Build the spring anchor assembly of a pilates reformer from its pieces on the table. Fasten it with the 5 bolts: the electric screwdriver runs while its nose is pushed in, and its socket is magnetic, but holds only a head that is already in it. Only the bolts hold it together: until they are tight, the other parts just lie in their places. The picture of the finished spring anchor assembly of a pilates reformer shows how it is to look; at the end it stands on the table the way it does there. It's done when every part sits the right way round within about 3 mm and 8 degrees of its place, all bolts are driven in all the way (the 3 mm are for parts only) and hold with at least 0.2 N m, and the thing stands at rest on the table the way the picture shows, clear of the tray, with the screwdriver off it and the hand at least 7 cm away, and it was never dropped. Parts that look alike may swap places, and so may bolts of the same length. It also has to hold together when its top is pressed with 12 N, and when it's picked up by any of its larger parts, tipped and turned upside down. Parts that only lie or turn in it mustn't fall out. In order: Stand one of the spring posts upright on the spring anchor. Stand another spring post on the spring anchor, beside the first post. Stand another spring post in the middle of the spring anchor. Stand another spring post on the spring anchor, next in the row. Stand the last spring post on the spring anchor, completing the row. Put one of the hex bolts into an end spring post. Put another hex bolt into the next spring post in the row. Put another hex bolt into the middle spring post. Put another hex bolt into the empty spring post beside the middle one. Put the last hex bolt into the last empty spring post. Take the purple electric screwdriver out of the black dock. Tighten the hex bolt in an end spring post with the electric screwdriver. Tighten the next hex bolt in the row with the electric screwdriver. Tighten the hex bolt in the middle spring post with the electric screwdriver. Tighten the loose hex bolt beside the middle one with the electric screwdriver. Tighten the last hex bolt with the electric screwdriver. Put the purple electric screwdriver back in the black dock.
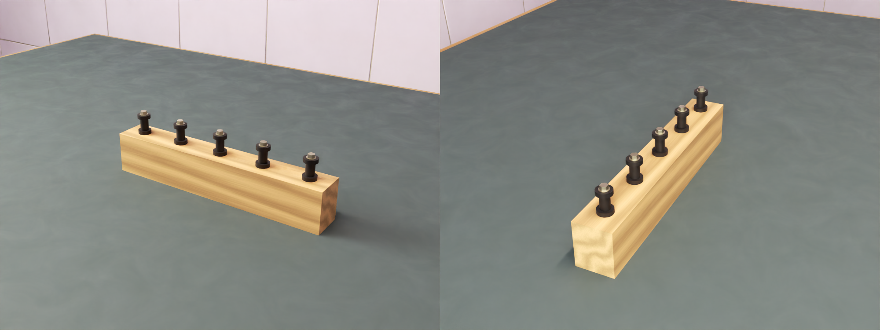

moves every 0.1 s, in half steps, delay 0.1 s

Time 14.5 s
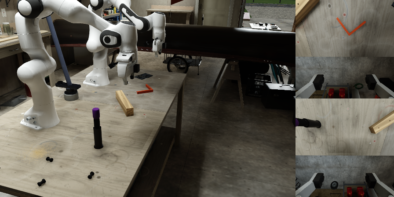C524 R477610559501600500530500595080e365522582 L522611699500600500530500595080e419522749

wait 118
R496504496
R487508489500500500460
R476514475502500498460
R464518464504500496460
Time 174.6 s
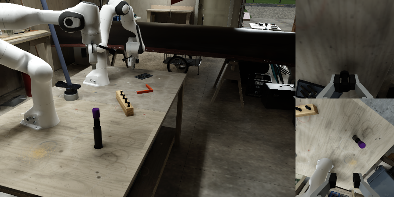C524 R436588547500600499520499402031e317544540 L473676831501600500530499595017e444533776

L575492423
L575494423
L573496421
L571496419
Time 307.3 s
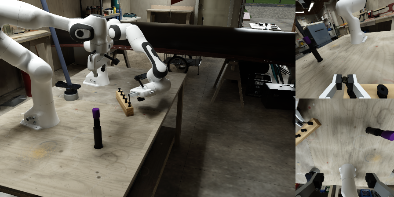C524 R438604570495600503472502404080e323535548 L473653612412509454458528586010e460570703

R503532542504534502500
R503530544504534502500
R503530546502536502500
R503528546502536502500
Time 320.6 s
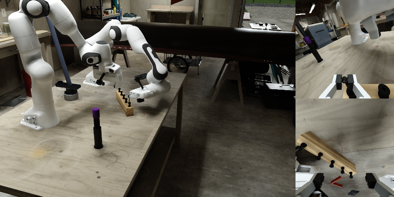C524 R441644631508598516410500544080e358521583 L473654612411506454457528586010e460572703

hold
hold
L498500500
L498502500
hold
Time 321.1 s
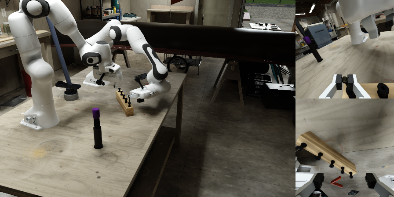C524 R441644631508598516410500544080e358521583 L473655612411507454457528586010e461572703

L500502500
hold
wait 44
L500504500
L500508500
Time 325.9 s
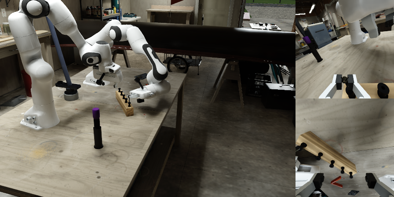C524 R441644631508598516410500544080e358521583 L473655612411507454457528586010e461572703

L500510502
L500510502
L500512500
L498512498
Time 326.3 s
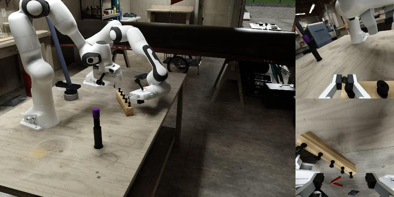C524 R441644631508598516410500544080e358521583 L473657613411507454457528586010e461573702

L498512498
L500510498
L500508500
hold
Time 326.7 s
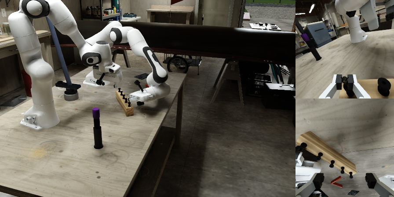C524 R441644631508598516410500544080e358521583 L473660612411506454457528586010e461575702

hold
L498500500
hold
L496500500
hold
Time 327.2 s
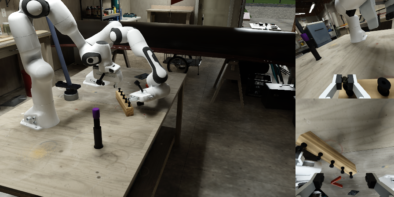C524 R441644631508598516410500544080e358521583 L472660612411506454457528586010e461575702

L496500500
hold
hold
hold
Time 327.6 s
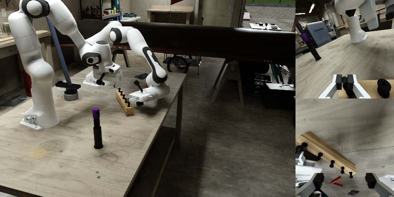C524 R441644631508598516410500544080e358521583 L472660612411507454457528586010e461575702

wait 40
L500502500
L500506500
L500508500
hold
L500502500
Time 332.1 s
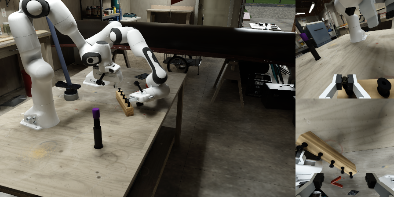C524 R441644631508598516410500544080e358521583 L472661612411506454457528586010e461576702

hold
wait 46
L500500500500500500515
L500500500500500500514
hold
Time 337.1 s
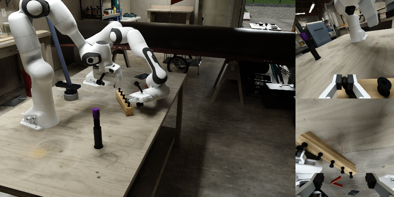C524 R441644631508598516410500544080e358521583 L472662612411507454457528586016e461576701

hold
L502496502
L506484504
L513474511
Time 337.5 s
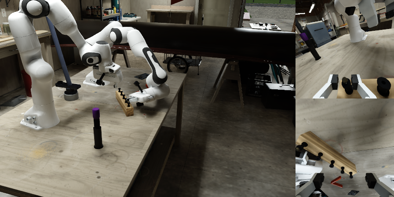C524 R441644631508598516410500544080e358521583 L472661613411506454457528586024e461576702

L521472523502500500500
L530478538506496498500
L539484554510492495500
L542492566516490493500e493456522
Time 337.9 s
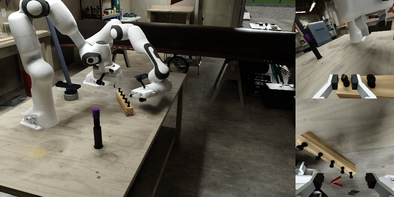C524 R441644631508598516410500544080e358521583 L477655619413509452456526586024e462571705

L539500572523486491500
L532500568529482490500
R500500500 L530502568532480492500
L528506566530478494500
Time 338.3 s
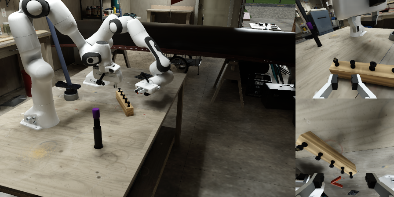C524 R441644631508598516410500544080e358521583 L485655634420524445446513583024e459559711

L530508568530478496500
L533510572530478498500
L533512574528476498500
L529516574526474498494
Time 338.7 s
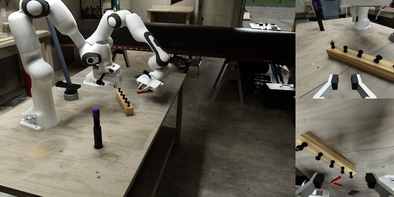C524 R441644631508598516410500544080e358521583 L492657650431538438432496574024e455550716

L527516572526474500500e483474517
L527514574526474502500
L525512575526474504500
L523516575524472504500
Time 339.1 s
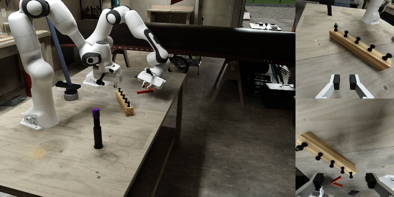C524 R441644631508598516410500544080e358521583 L498661666444550434419483556018e452544721

L521518573522472505500
L521518575522470505500
L523518577520470505500
L523518575520470505500
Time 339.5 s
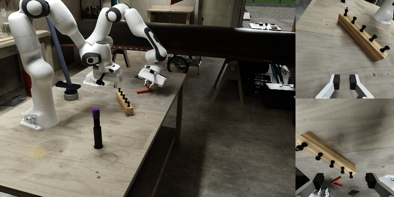C524 R441644631508598516410500544080e358521583 L503664683457559432410471532018e451540726

L521522573520470507500
L516520571518470505500
L514518571518468505500e495494508
L514514571518468505500
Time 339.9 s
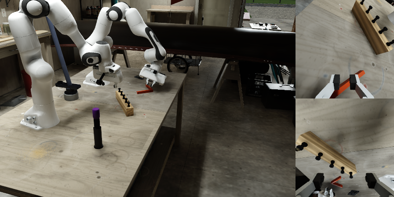C524 R441644631508598516410500544080e358521583 L507669699470567432407465506018e451539730

L510514571518468505500
L511516573518468505500
L509518574518468505500
L507518574518468505500
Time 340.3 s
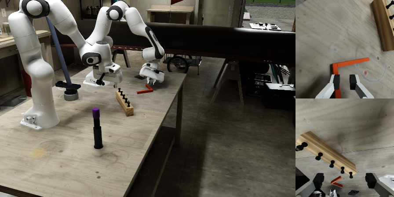C524 R441644631508598516410500544080e358521583 L510672715484575436410462477018e450537732

L506516572518468505500
L504516570518468505500
L504512572518468505500
L502510572518468505500
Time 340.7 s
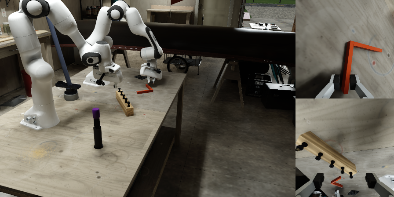C524 R441644631508598516410500544080e358521583 L511676731496583445421463451018e450536734

L500510572520468505500e500500496
L496512570520468505500
L494512570520470505500
L494512572520470507500
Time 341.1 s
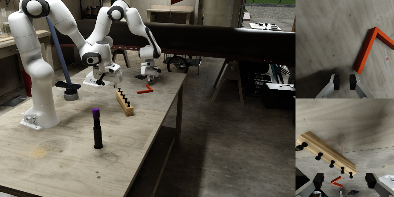C524 R441644631508598516410500544080e358521583 L511678747505590457437469428018e450536735

L492510571520470507500
L490508567522470507500
L488504565523470509500
L488502563521470509500
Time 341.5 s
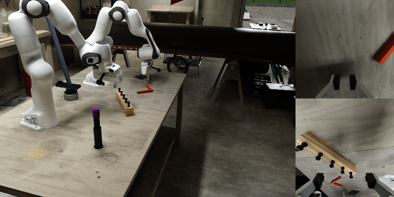C524 R441644631508598516410500544080e358521583 L509680762508596473457479412018e451537734

L486502561521472509500
L482502559523472511500
L480496565523474511500e505512478
L476490566519478509500
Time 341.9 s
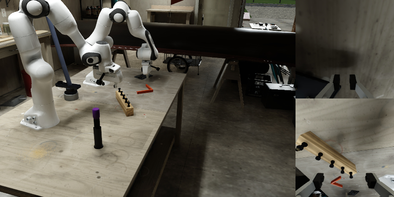C524 R441644631508598516410500544080e358521583 L505680776505599490480492402018e452539732

L472488560514484507500
L473490548508488505500
L476496534504494504500
L481506519
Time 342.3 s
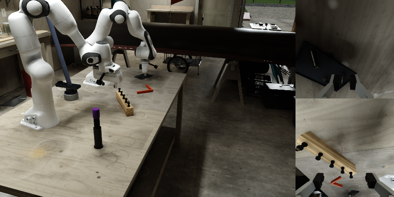C524 R441644631508598516410500544080e358521583 L500677788501600499492499400018e452540731

L490518507502500500500
L496520502
hold
L500502500
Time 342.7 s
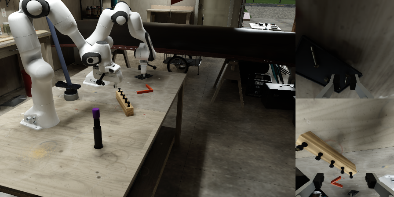C524 R441644631508598516410500544080e358521583 L497680790500600500492500400018e455541731

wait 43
L500498500
L496492498500504500500
L492488497500510500500
L492486495500516500500
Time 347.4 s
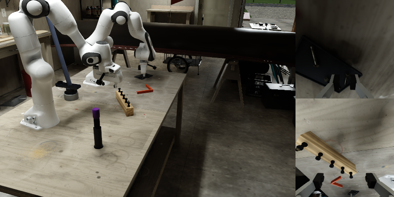C524 R441644631508598516410500544080e358521583 L497680790500600500491500400018e454541731

L494492496500516500500
L498506498500510500500
L500518498
L500514498
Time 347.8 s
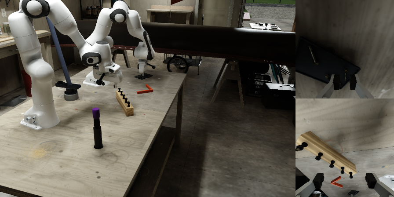C524 R441644631508598516410500544080e358521583 L496678789501600500480500402018e452539732

hold
hold
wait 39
L500502500
L498506500
